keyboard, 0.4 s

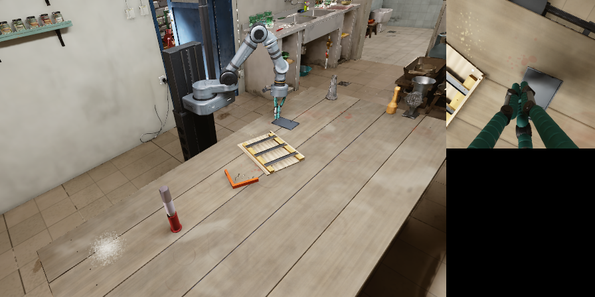R 250 836 1460, -9 99 -11, -33 8 94, 5. Base. Camera 1657, -6 58 81, 99 10 0

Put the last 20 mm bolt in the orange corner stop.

> a38 r5 s73 e7 l1 x5
